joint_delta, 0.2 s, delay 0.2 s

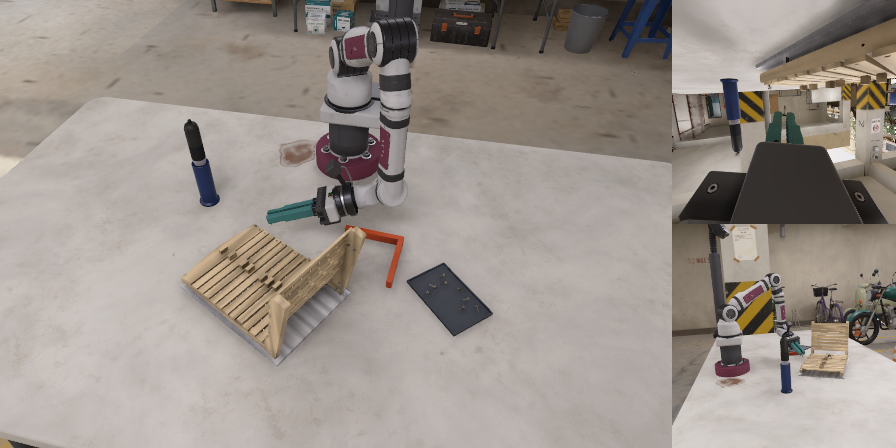R joints -26 56 121 -103 89 -20, 334 -91 91, 22 -94 -27, 97 19 15, 6. Camera 993 191 765, -69 -16 -70, -22 98 -1

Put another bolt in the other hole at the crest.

R537599512389553489499
